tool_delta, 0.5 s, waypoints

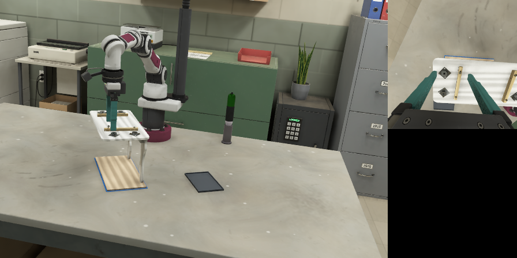R -229 441 1309, 0 100 0, -33 0 94, 78. Camera 669, 3 32 95, 100 -9 0

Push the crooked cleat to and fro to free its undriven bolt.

R501501501500501486500
